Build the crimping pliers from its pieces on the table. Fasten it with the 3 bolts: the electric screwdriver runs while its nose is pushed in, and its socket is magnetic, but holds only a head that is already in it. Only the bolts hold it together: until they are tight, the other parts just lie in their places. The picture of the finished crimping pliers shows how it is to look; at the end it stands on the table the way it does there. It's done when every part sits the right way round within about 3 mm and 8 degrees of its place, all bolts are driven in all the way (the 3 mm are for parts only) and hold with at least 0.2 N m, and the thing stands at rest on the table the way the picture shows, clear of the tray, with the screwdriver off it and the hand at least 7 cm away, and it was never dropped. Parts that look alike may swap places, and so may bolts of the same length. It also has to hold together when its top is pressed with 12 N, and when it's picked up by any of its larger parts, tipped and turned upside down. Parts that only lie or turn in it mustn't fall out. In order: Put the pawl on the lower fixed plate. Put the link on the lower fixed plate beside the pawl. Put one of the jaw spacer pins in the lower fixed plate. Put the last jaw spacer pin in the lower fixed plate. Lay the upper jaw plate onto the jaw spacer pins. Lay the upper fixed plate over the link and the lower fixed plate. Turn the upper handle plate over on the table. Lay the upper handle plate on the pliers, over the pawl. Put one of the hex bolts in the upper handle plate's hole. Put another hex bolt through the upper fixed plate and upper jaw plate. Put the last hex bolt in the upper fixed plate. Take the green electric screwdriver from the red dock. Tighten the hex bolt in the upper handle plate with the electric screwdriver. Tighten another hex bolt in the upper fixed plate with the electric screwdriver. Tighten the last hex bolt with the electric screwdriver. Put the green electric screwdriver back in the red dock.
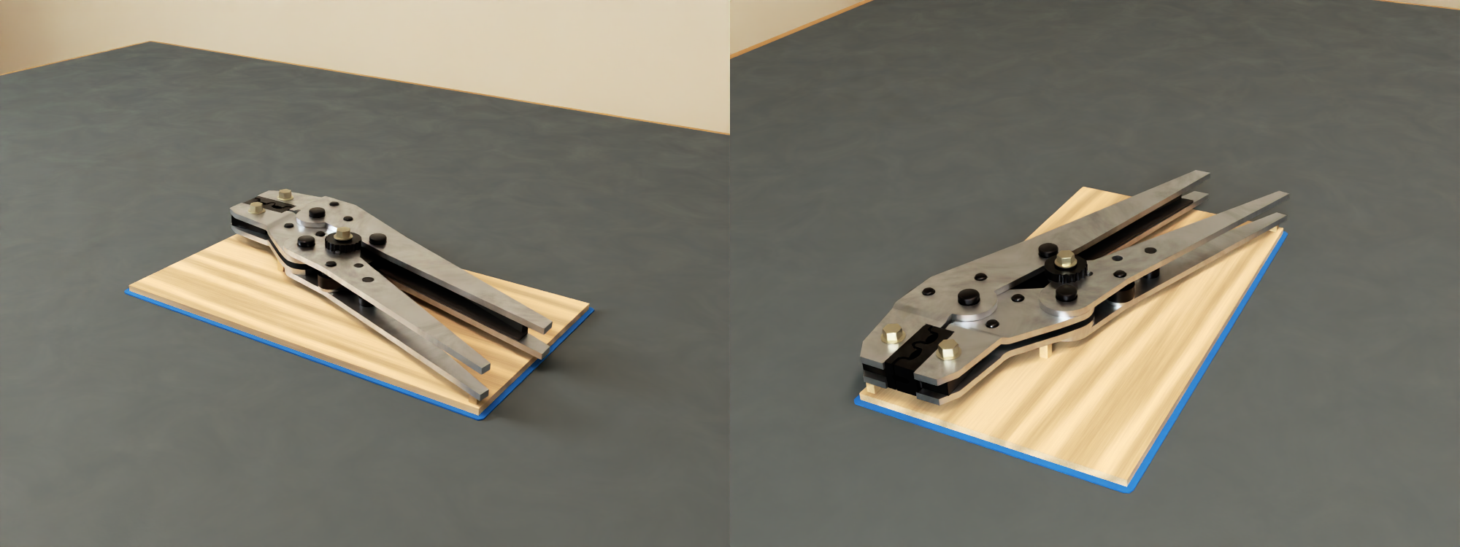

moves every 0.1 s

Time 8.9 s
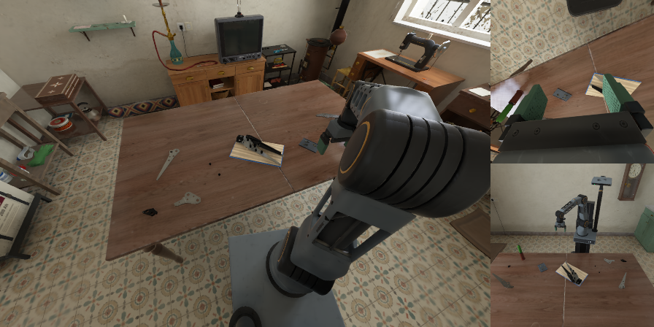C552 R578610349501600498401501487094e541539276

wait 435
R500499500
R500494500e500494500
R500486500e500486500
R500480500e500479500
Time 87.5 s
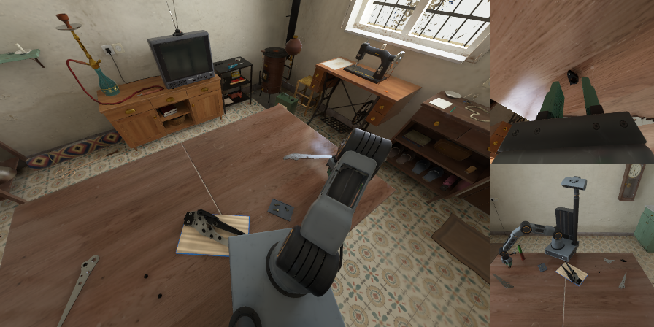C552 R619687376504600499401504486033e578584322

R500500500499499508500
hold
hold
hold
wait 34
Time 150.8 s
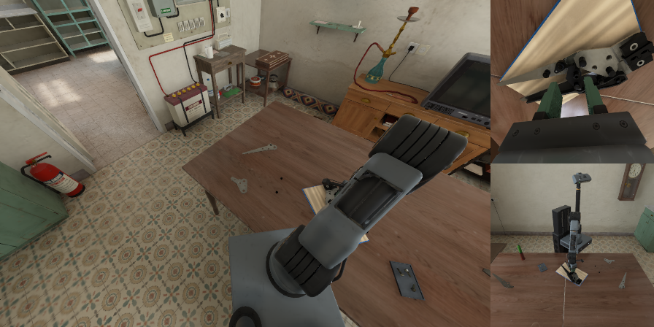C552 R606677329499600499528501596035e574557299

R462487512500476500500
R455493514500472500500
R452496514500470500500
R450498514500469500500
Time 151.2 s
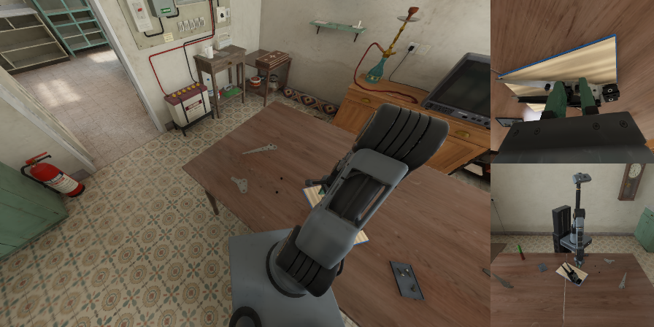C552 R588674335499600499487501599024e564552300

R448499514500468500500
R447499515500467500500
R447500515500468501500
R447501514500468501500
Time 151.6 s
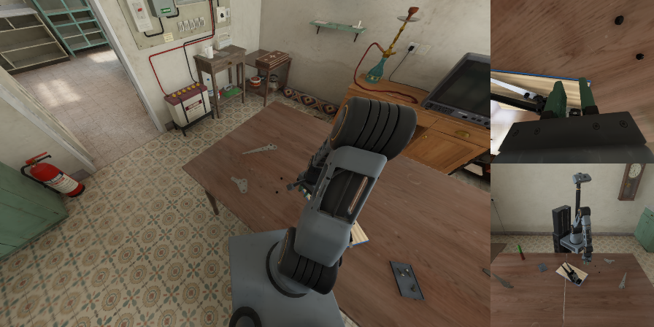C552 R566674341500600498444501583024e553550303

R449501514500468500500
R453503514500470500500
R457506514500474501500
R464510511500478501500
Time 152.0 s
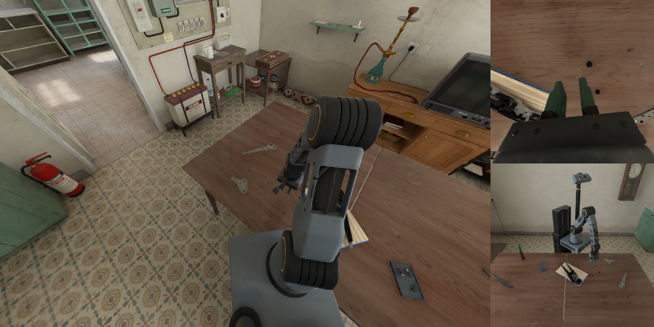C552 R547676347501600498416502553024e542551307

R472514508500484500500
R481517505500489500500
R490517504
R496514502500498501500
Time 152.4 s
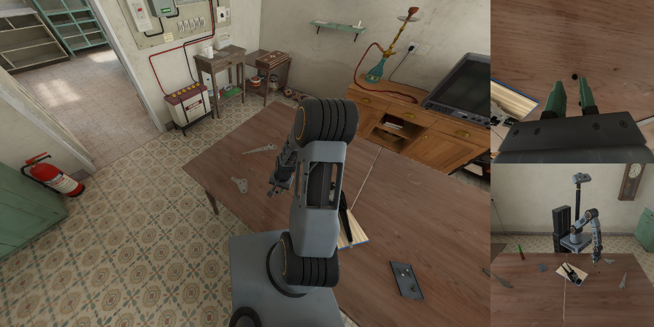C552 R540682349501600498409502542024e538555314

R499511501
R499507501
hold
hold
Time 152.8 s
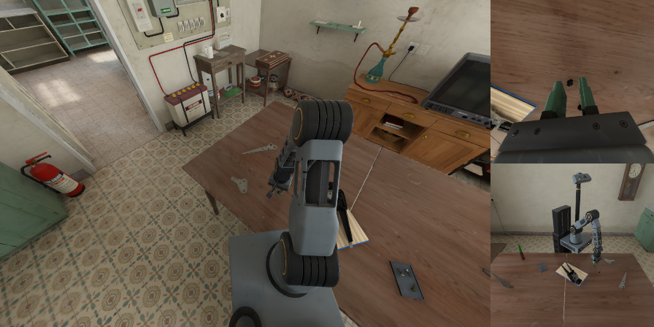C552 R539685350500600498409501541024e538557316

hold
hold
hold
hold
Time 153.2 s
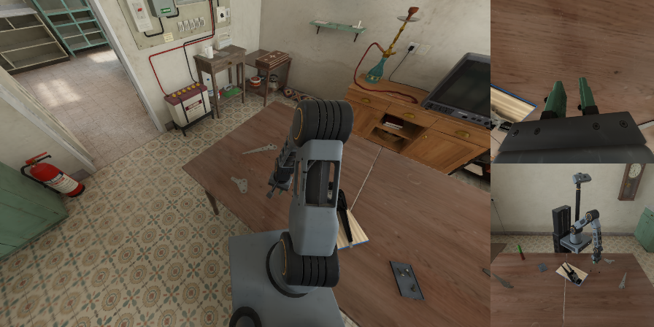C552 R540685350500600498409501541024e538557316

hold
hold
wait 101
R501500500
R504500500
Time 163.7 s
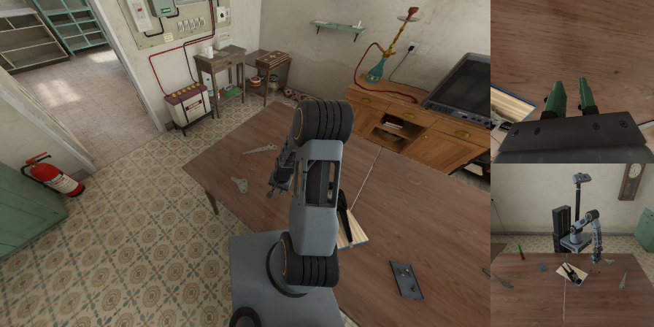C552 R540685350500600498409501541024e538557316

R509501501
R516501503
R523500504
R529499504
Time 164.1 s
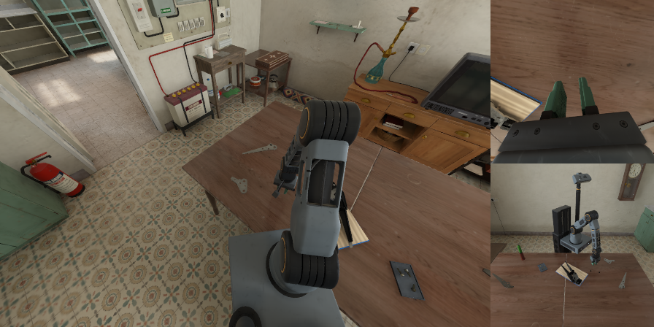C552 R547685351500600498409501541024e542558317

R532500503501500500500
R532501504
R529500504
R522500504
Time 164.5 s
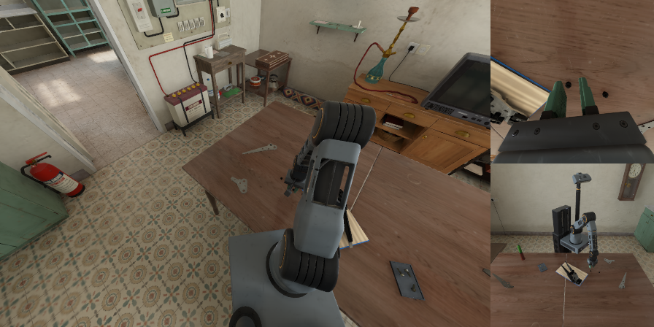C552 R560685352500600499409500541024e550559316

R514500502
R507500502
hold
hold
hold
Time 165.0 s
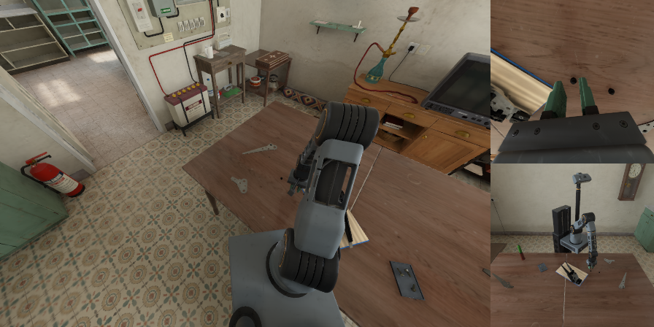C552 R562685353500600499409501541024e552560316

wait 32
R501501500
R501504501
R501507501
R501509502
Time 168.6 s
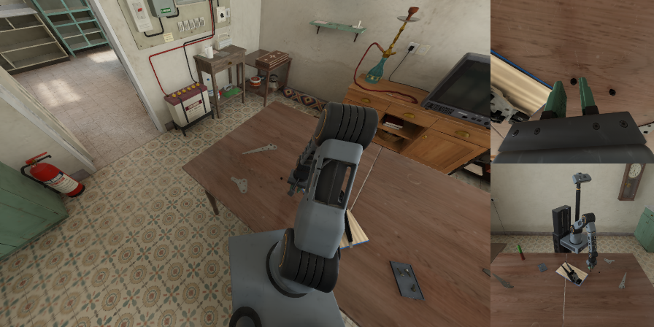C552 R563687353500600499409501541024e552561317

R501510501
R501510501
R500510501
R500510500
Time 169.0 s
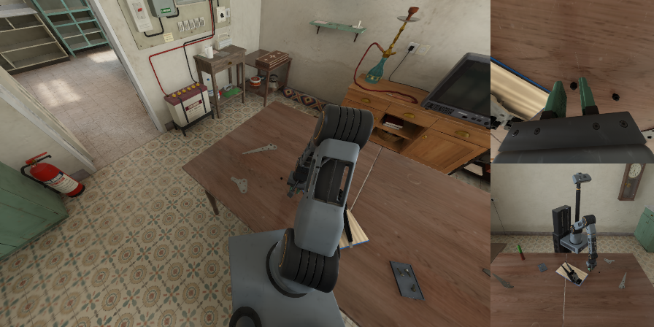C552 R563691353500600499409501541024e553564320

R500508500
R500506500
R500504501
R500503500500500500494
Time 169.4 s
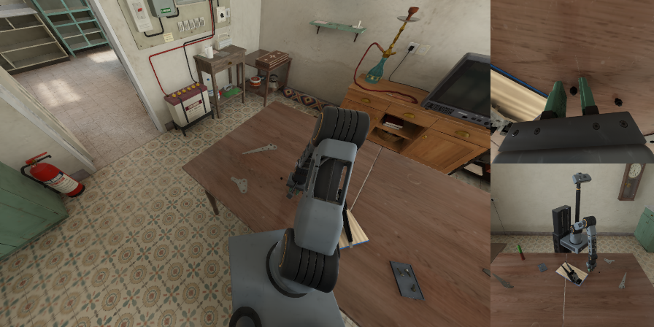C552 R563694353500600499409500541024e554566322

R500501500
hold
hold
R500500500500500500494
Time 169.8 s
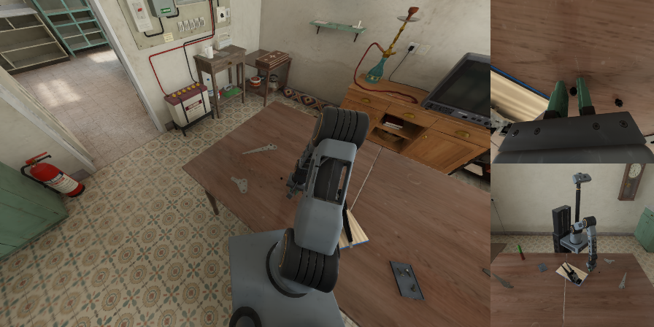C552 R563694353500600499409500541018e554566322

hold
R500500500500500500496
hold
R500500500500500500497
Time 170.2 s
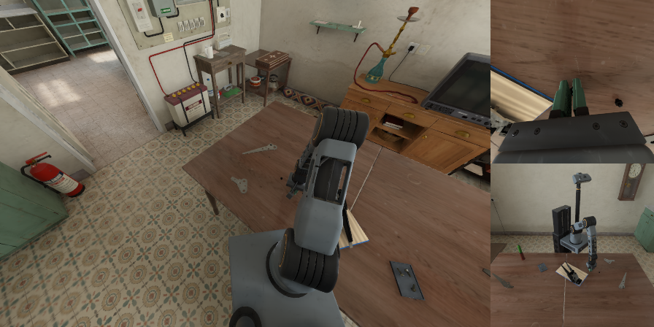C552 R563694353500600499409500541007e554566322

hold
hold
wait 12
R500498500
R500495500
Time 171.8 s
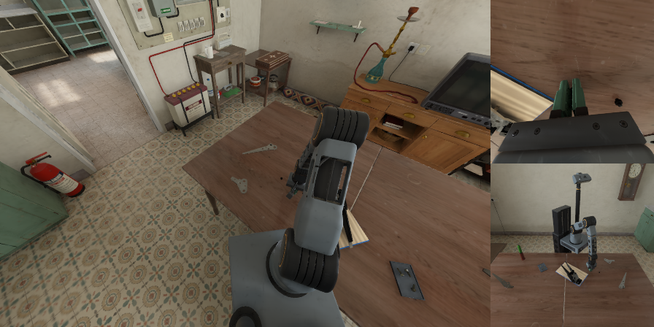C552 R563693353500600499409500541006e554566322

R501488499
R501482498
R504476498500501500500
R509472499500504500500
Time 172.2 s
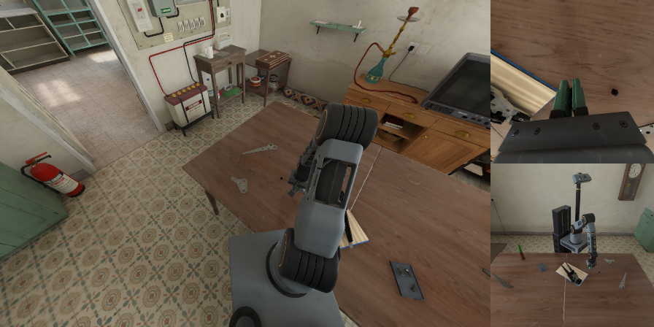C552 R564685353500600499409501542006e553561318

R517472499500510500500
R525476497500515500500
R535484496500522500500
R544491495500527500500
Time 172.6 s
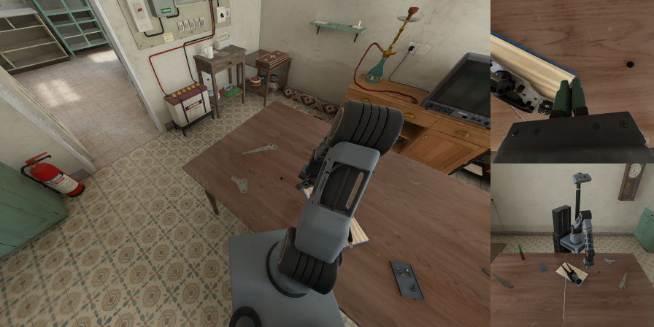C552 R576676352500600499423500564006e556556310

R550496493500531500500
R552499492500532500500
R549503493500530500500
R545506495500527499500
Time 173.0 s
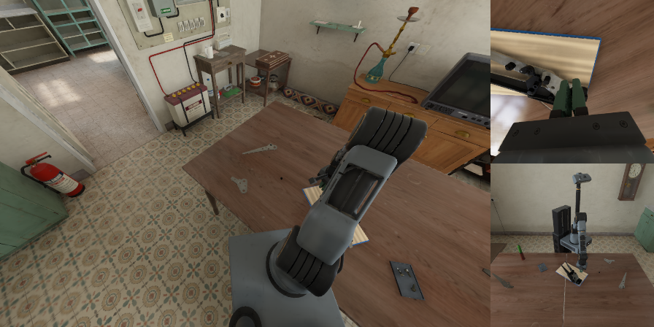C552 R597677348499600499458500591006e566558308

R536510497500522499500
R527513497500517499500
R516515499500510500500
R508514500500505500500
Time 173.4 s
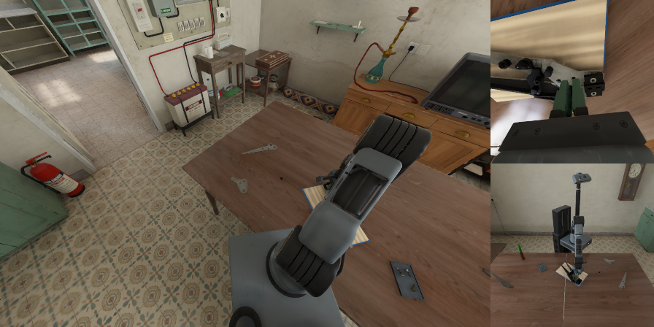C552 R607682347499600499478501598006e574564309

R503512501
R501508500
R500504500
hold
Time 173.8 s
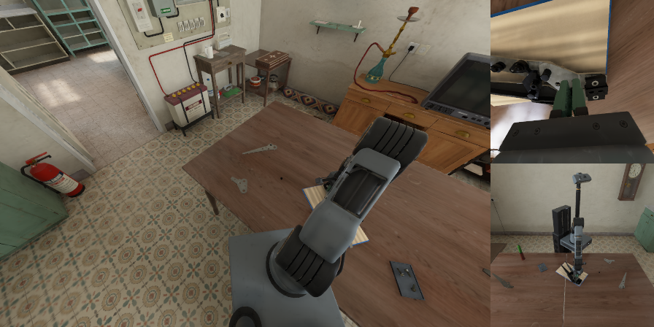C552 R607685347500600499479501598006e575566310

hold
hold
hold
R500500500
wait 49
R500502500
R499504501
R498505501
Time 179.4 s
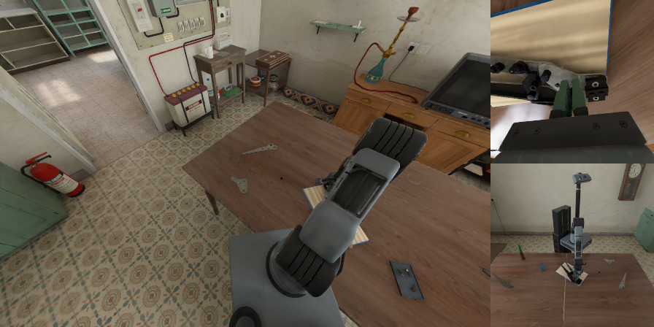C552 R607686347500600499479501598006e576567310

R498506500
R499506500
R500505500
R500503500
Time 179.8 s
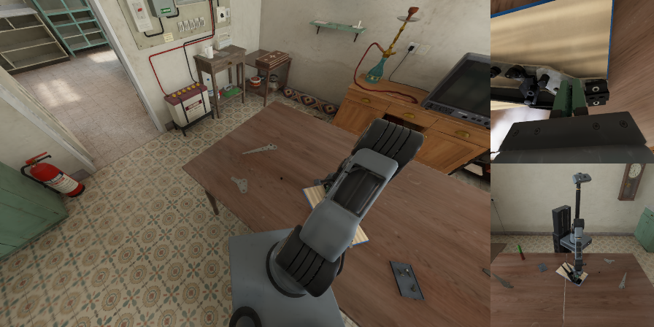C552 R607688347500600499478501598006e576568311

R500502500
R500502500
R500502500
R500502500
R500503500
R500504500
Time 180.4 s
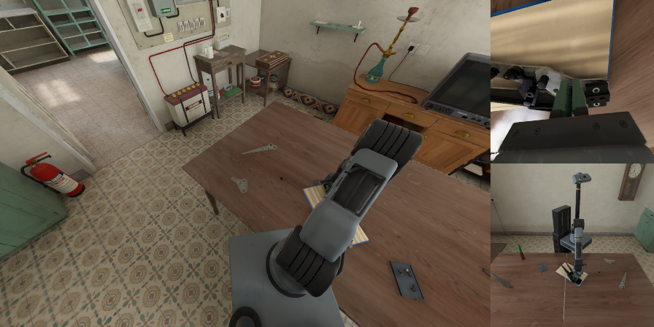C552 R607689348500600499479501598006e576569312

R500505500
R500505500500500500500
hold
hold
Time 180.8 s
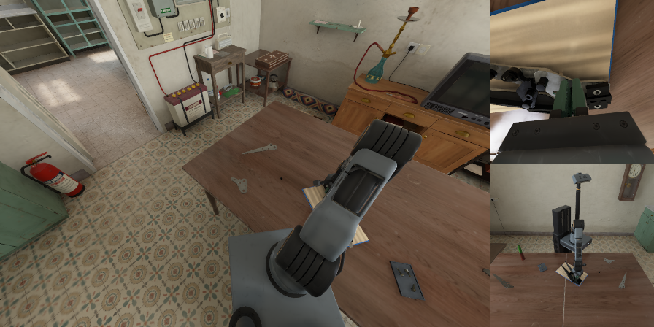C552 R607690347500600499479501598006e577569312

hold
R499500500500500500505
hold
hold
hold
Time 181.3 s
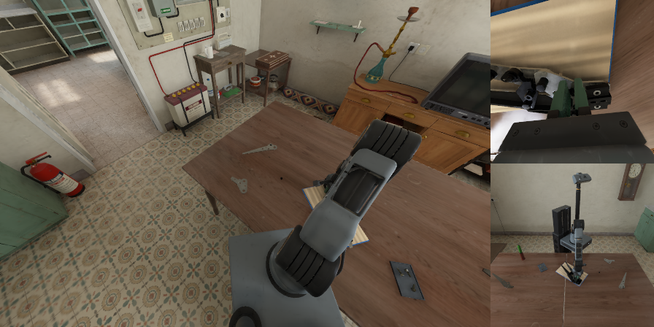C552 R606690347500600499479501598011e577569312

hold
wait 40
R501498500
R501495500
R500490500
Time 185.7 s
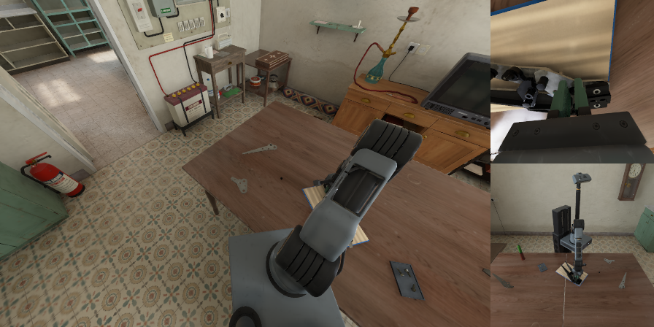C552 R607689347500600500479500598011e576569312

R499486500
R496481501500499500500
R492478503500498500500
R484478507500497500500
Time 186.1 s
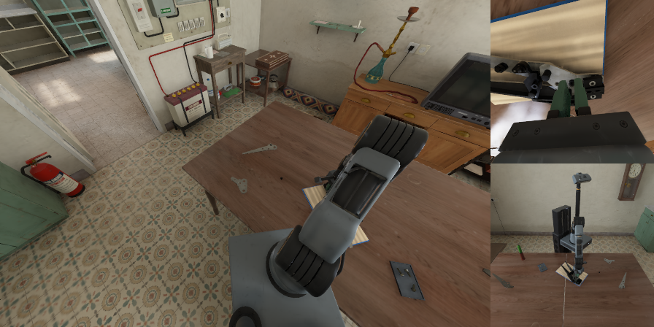C552 R605682348500600500477500597011e573564309

R476481512500495500513
R469487517500493500500
R463493520499492500500
R460497522499491500500
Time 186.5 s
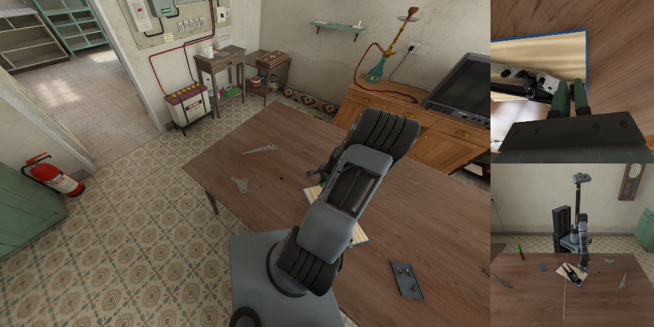C552 R593676354501600499469501595011e565560310

R458499523500490501500
R457499523500489501500
R456498524500489500500
R455499523500490500500
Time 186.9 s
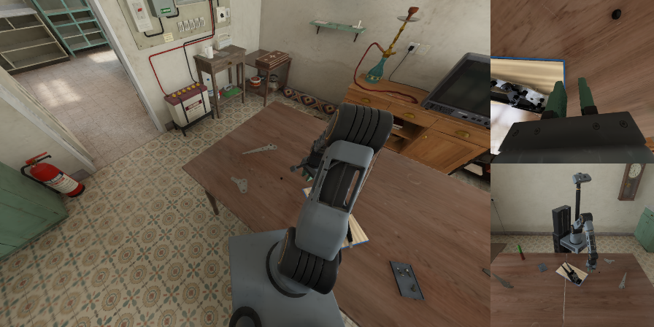C552 R575675364501600499455502589024e556560315

R458501521500491501500
R464504519500492501500
R470508517500493500500
R477513514500495500500
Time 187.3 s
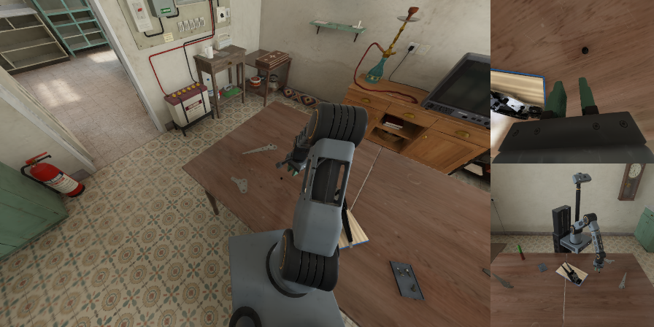C552 R560677372501600498444502583024e548562320

R484515511500497500500
R491516506500498501500
R496514502
R499510500
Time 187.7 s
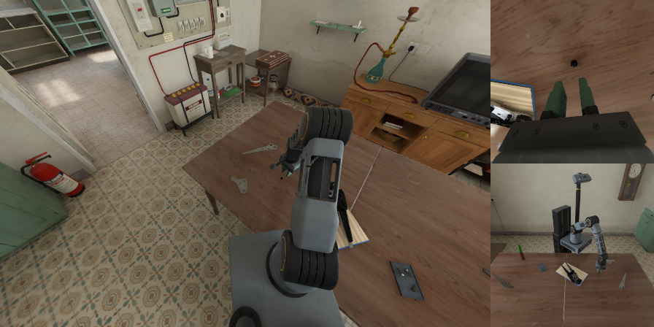C552 R555683375501600498442502581024e546567324

R499506500
hold
hold
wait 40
R499501500
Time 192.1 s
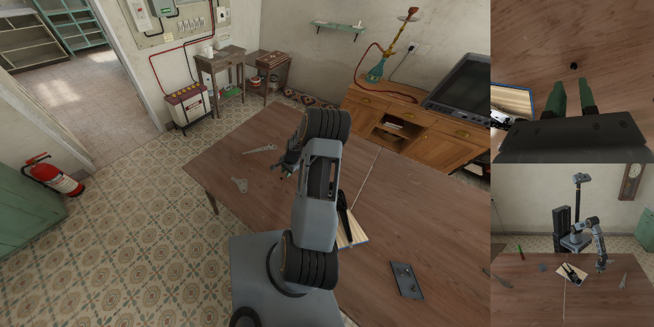C552 R555685375500600498442502581024e546568325

R497503499
R494505499
R492507498
R492509498
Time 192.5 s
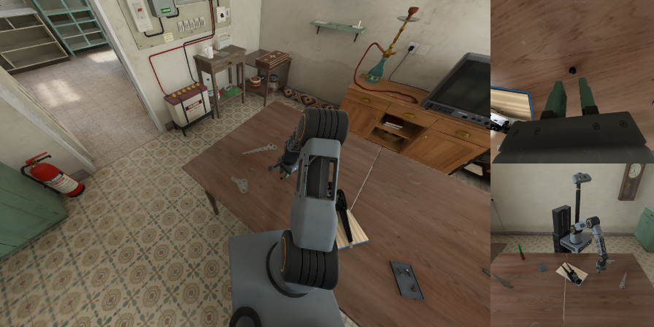C552 R553687375500600498442502581024e545569326

R493511498
R496511499
R498511499
R499509499
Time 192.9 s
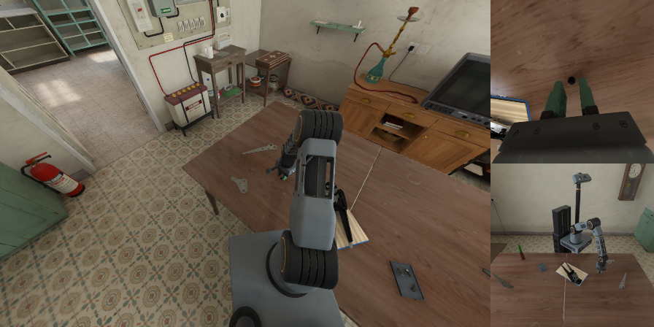C552 R551691374500600498442502581024e544571328

R499508500
R500505500
R500504500500500500494
hold
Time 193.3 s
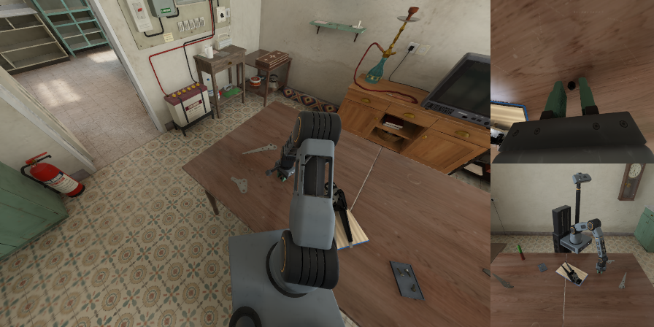C552 R551694374500600498442501581024e545573329

hold
R500500500500500500494
hold
R500500500500500500496
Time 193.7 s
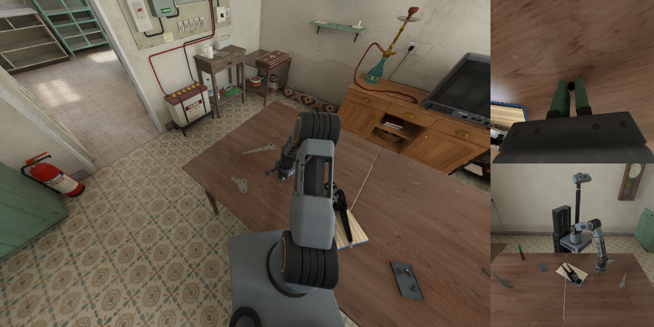C552 R551694374500600498442502581012e545573329

hold
R500500500500500500497
hold
hold
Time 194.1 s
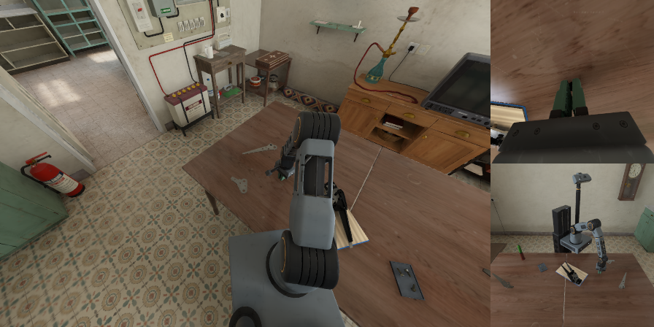C552 R551694374500600498442502581006e544573329

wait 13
R500498500
R500496500
R500491500
R500487500
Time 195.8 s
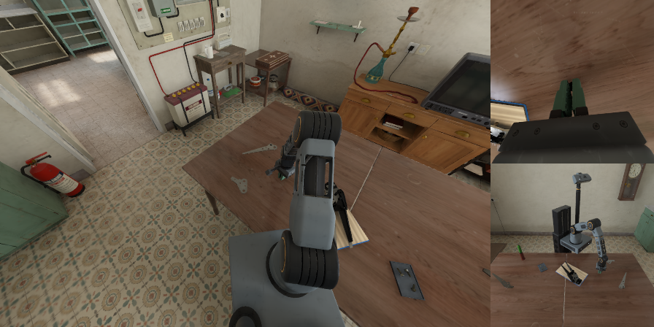C552 R551692374500600498442502581006e544572328

R501480500500499500500
R503475498500498500500
R508473494500494500500
R514474492500490500500
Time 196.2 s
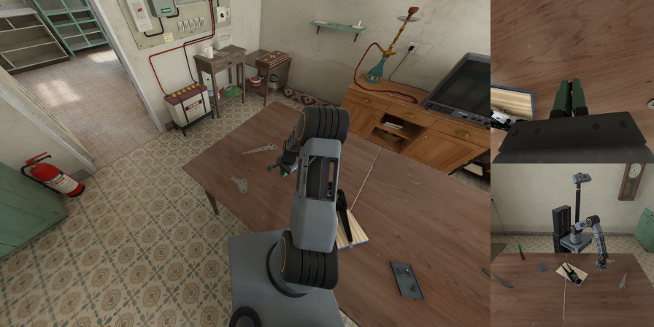C552 R552683373501600499438501579006e545565323

R523480487500484500500
R531487483500479499500
R538494478500474499500
R543499476499471500500
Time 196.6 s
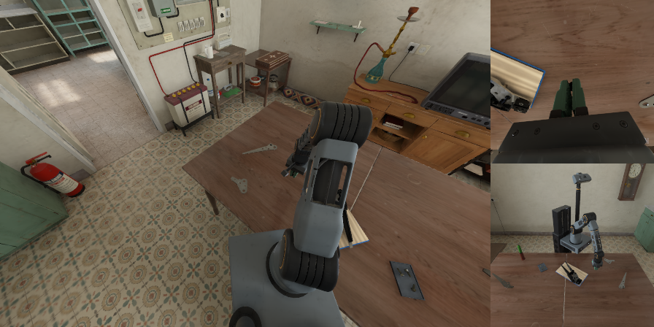C552 R562677368501600499422501562006e550560317

R544501476499469500500
R543501476500468500500
R543500475500468499500
R544501473500468499500
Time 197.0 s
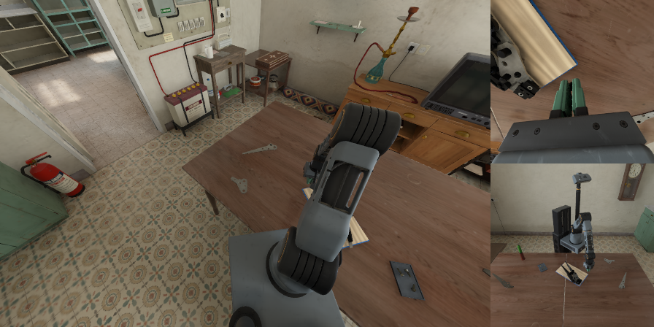C552 R582677356500600499401500516006e560558312

R545501474500468499500
R545501476500469499500
R541503479500471499500
R535507482500475499500
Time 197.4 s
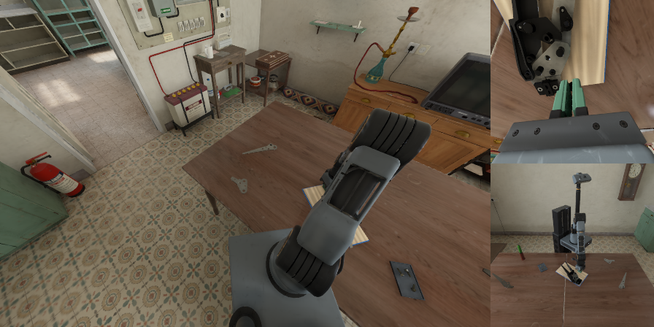C552 R599677346500600499404500473006e569559307

R528510486500480500500
R522512490500484500500
R514512493500490499500
R507512497500495499500
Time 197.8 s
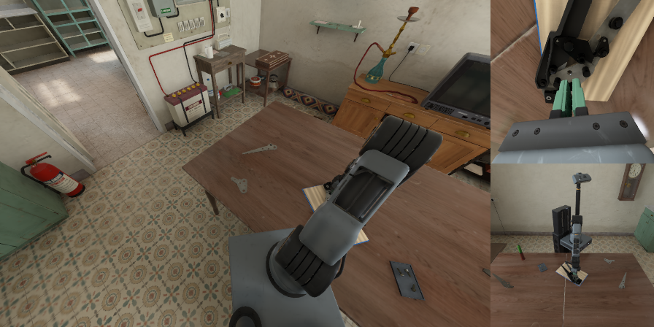C552 R608682341500600500413500451006e576563306

R502511499
R501509501
hold
R500501500
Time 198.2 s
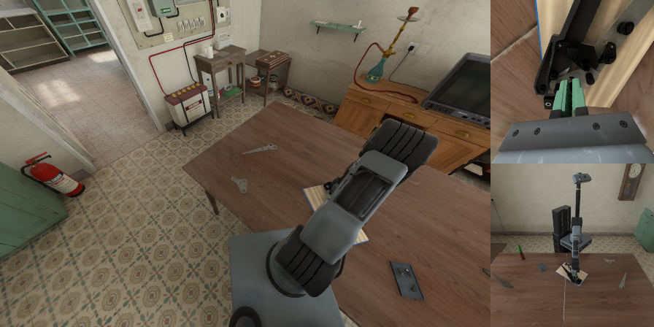C552 R609686341500600500414500450006e578565307

hold
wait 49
R500501500
R500503500500500499500
R501505501
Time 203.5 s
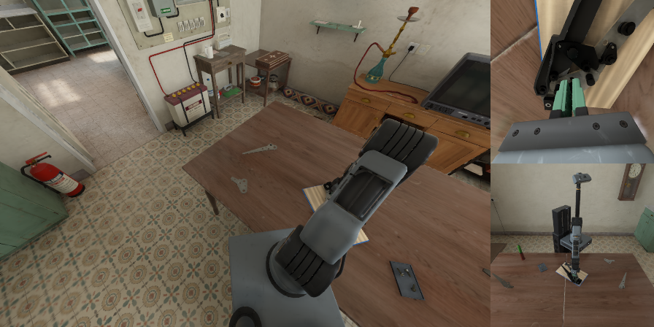C552 R609686341501600500414501450006e578566307

R500506501
R500506501
R500505500
hold
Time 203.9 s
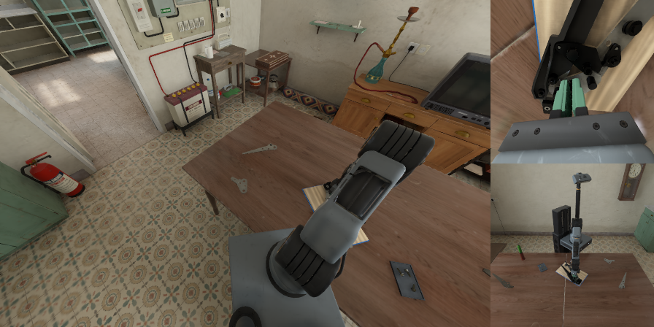C552 R609689341501600500414501450006e578567308

R500502500
R500502500
R500502500
R500503500
R500504500
R500505500
hold
